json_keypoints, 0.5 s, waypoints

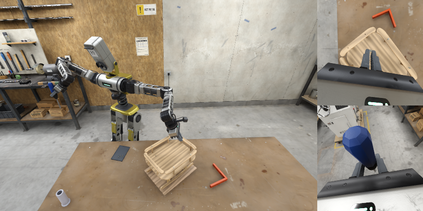R 403 -305 438, 43 -67 -61, -84 -54 0, 32. L 209 725 271, -28 33 -90, 92 35 -16, 6. Base. Camera 880 1003 944, -72 -47 -51, -52 85 -4
{"right": {"points": [350.9, -224.3, 510.1, 424.4, -290.6, 437.6, 380.9, -318.6, 437.5]}, "left": {"points": [242.1, 685.5, 379.1, 220.8, 729.7, 268.8, 196.8, 720.6, 272.8]}, "base": [0.0, 0.0, 0.000]}

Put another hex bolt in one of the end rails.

{"right": {"points": [350.5, -223.8, 511.0, 419.9, -292.8, 438.6, 384.6, -315.5, 438.5]}, "left": {"points": [186.5, 732.7, 340.0, 163.0, 774.6, 229.6, 147.9, 761.4, 229.6]}}
